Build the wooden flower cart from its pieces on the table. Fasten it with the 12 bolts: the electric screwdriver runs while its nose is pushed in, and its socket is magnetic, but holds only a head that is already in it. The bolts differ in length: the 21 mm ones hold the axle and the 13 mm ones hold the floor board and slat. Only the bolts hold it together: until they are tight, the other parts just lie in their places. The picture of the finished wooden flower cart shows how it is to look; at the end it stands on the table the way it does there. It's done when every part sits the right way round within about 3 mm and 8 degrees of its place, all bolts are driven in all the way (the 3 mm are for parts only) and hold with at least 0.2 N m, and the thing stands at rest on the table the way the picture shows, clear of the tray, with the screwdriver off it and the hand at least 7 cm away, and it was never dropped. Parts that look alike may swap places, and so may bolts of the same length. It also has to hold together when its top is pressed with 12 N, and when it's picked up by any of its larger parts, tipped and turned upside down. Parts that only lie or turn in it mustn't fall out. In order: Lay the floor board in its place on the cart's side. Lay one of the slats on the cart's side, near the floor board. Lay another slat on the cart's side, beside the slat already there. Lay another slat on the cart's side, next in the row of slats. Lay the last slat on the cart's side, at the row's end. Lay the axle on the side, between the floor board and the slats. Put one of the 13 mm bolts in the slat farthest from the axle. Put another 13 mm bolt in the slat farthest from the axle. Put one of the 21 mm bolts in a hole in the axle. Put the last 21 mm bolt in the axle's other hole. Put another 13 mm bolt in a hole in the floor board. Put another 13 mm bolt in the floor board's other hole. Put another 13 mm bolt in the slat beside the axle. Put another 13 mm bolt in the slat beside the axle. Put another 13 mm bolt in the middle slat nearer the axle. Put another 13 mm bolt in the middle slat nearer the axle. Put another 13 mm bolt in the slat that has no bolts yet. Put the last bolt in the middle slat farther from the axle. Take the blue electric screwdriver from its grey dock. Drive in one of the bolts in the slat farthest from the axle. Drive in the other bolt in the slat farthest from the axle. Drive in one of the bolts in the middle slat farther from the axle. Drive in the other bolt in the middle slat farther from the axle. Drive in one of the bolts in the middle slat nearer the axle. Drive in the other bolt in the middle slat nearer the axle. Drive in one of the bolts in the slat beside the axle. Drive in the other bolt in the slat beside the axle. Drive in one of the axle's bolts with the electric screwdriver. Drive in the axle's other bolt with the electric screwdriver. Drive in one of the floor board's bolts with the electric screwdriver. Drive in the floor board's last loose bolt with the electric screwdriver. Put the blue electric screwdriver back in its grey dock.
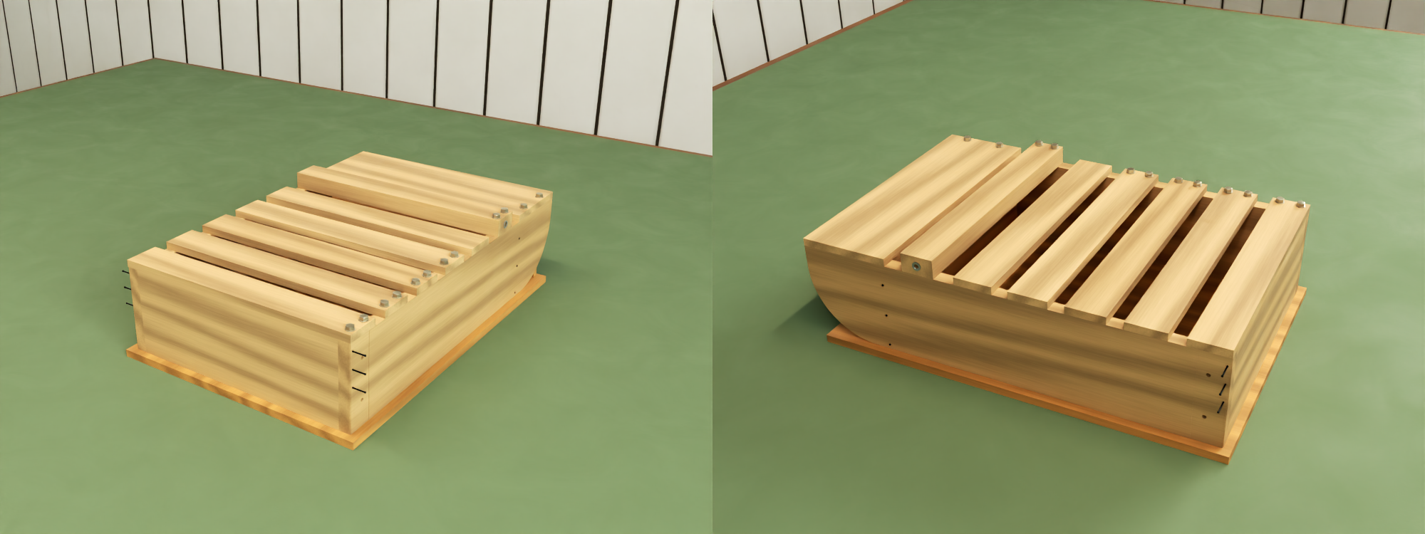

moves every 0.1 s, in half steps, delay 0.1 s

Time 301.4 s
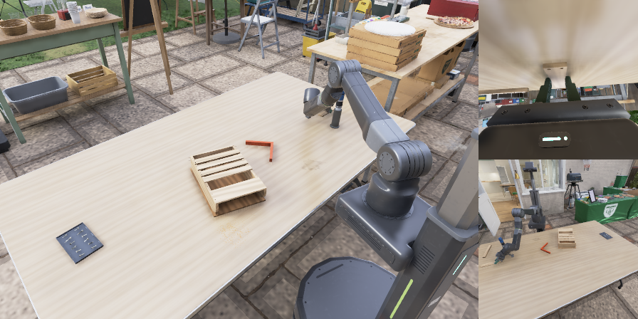C537 R624719650557563553432500573027e602624550

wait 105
R499494498
R499488498
R492476496500502500500
R484466492500504500500
R474452485500510500500
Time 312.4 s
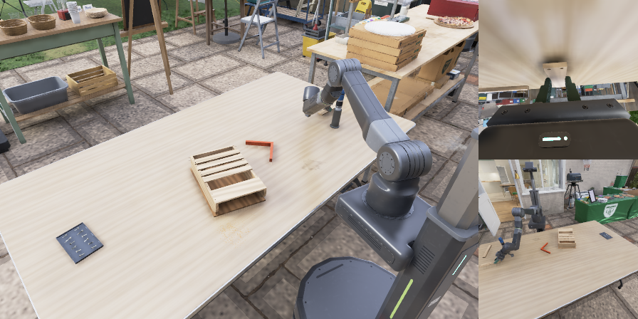C537 R622715649558563552433500574027e600622549

R463444475500516500500
R448436464498522501500
R438436454497530502500
R431436449496538508500
R429440446494544512500
